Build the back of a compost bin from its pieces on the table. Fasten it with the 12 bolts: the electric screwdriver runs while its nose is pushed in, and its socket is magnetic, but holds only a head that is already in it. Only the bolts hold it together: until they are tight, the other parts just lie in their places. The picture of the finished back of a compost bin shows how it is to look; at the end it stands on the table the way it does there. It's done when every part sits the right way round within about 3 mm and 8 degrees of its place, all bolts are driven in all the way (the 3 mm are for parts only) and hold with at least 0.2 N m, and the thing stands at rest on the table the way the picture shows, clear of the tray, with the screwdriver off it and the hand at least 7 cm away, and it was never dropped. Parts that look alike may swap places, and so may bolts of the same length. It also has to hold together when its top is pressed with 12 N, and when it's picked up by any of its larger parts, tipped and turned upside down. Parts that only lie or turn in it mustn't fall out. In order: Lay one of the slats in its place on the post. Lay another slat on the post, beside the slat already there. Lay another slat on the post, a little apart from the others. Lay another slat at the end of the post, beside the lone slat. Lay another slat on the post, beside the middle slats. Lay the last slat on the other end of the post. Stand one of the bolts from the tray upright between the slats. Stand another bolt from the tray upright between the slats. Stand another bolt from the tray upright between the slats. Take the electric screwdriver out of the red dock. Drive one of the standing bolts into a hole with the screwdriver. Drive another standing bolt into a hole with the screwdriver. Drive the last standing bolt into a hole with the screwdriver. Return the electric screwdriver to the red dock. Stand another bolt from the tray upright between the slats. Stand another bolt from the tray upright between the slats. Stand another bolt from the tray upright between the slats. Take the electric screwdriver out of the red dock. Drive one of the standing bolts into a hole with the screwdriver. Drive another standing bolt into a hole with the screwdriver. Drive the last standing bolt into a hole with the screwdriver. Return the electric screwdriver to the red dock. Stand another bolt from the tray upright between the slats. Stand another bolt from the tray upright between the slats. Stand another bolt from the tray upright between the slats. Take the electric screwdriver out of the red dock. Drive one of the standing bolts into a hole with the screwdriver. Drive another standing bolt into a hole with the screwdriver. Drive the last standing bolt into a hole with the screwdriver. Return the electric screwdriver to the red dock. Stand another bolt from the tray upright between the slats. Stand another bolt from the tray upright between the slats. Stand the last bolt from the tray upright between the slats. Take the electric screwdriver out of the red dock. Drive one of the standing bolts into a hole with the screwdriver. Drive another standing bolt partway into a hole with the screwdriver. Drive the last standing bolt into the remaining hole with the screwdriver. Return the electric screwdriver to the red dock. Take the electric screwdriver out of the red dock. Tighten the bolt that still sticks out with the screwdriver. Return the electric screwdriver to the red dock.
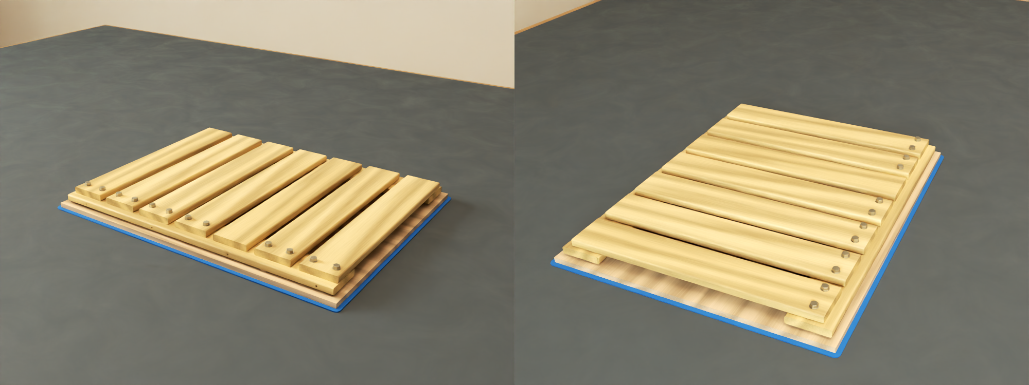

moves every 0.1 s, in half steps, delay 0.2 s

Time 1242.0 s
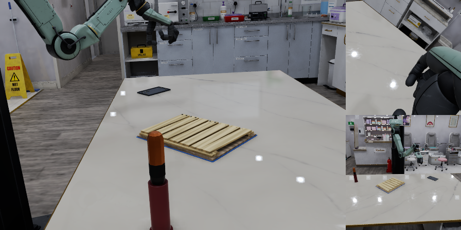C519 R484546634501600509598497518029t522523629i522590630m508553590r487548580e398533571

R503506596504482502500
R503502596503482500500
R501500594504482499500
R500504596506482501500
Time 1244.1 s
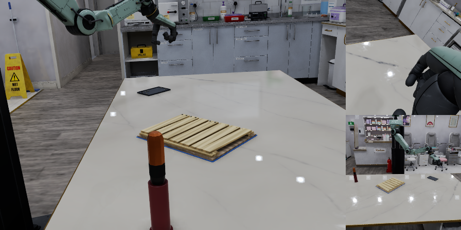C519 R484554686495599514587497549029t522523629i522590630m508553590r487548580e408520595

R500560500e503566500
R500564500e503574500
R500568500e504584502
R500570500e506592505
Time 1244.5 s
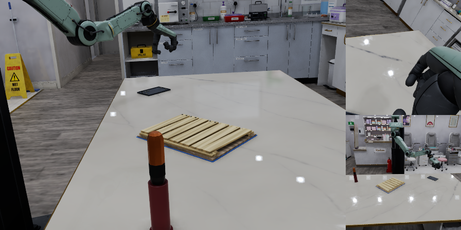C519 R484567686495599515587497549029t522523629i522590630m508553590r487548580e408531594

R500566500e508598507
R501560502e510602510
R501554502e511604512
R501546502e512602513
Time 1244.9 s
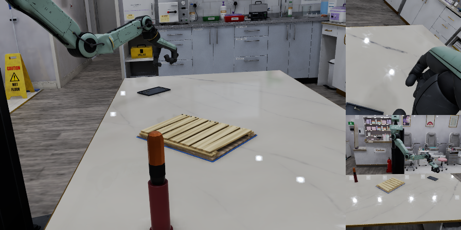C519 R483582686496599515587496549029t522523629i522590630m508553590r487548580e407542593

R501538502e512596513
R501528502e514584515
R501516502e512570513
Re511552512
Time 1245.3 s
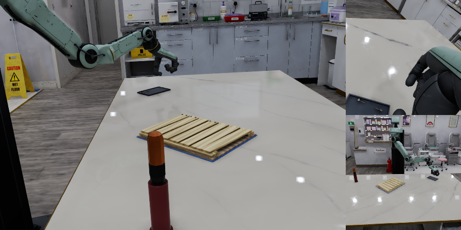C519 R483593686496599515587496549029t522523629i522590630m508553590r487548580e407552593

Re510534510
hold
hold
hold
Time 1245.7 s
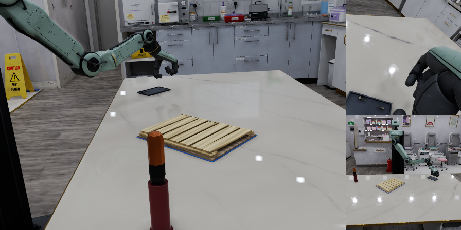C519 R484594686495599515587497549029t522523629i522590630m508553590r487548580e408558595

hold
hold
hold
Rt500501500i500499500
Rt500504499i500495500
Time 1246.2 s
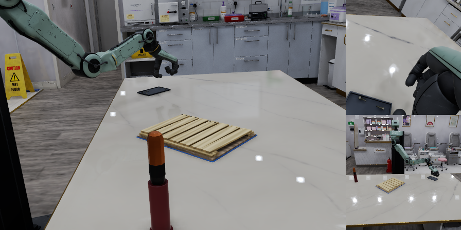C519 R484594686495599515587497549029t522523629i522590630m508553590r487548580e408558595

hold
Rt500505500i500495500
Rt500504500i500495500
Ri500495500
Rt500502500i500495500
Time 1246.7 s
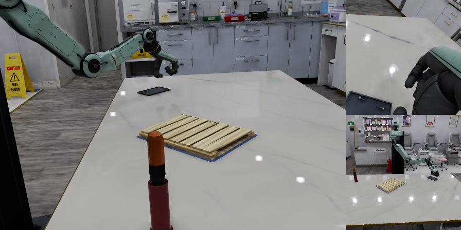C519 R484594686495599515587497549022t522528629i522584630m508553590r487548580e408558595

Rt500502500i500495500
Rt500503500i500495500
Rt500503500i500495500
Rt500503500i500495500
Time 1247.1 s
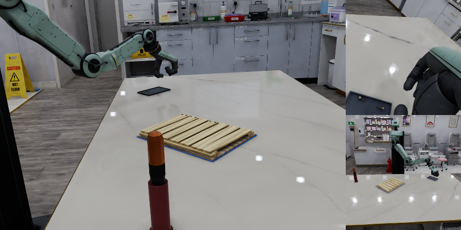C519 R484594686495599515587497549016t522531629i523578630m508553590r487548580e408558595

Rt500504500i500495500
Ri500495500
Rt500504500i501495500
Rt500504500
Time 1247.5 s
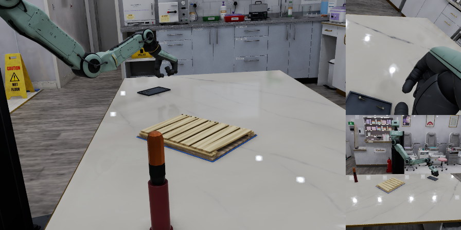C519 R484594686495599515587497549008t522535629i524572631m508553590r487548580e408558595

hold
Rt500503500
Rt500504500
Rt500504500
